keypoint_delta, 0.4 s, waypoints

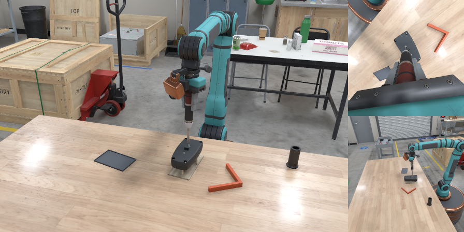R 64 529 1154, -1 100 0, 75 0 -66, 33. Camera 787, 1 44 90, 100 -1 0

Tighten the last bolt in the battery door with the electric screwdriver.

R503508503525500478476500521
